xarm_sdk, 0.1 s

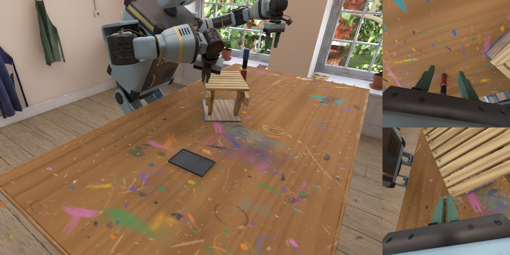R 439 -146 217, -35 40 -84, 89 41 -18, 6. L 521 400 281, 0 -1 -100, -49 -87 0, 52. Base. Camera 974 -1011 563, -50 71 -50, 81 58 2
right.set_servo_cartesian([438.6, -146.3, 216.9, -168.2, -30.3, 108.8])
right.set_gripper_position(48)
left.set_servo_cartesian([521.0, 399.6, 281.3, 179.8, -0.4, -29.6])
left.set_gripper_position(402)
base.move(0.0, 0.0, 0.0)

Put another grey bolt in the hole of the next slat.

right.set_servo_cartesian([420.8, -105.9, 216.5, -175.7, -36.4, 116.0])
right.set_gripper_position(1)
left.set_servo_cartesian([520.9, 399.7, 281.1, 179.7, -0.4, -29.6])
base.move(-0.1, -0.1, 0.0)
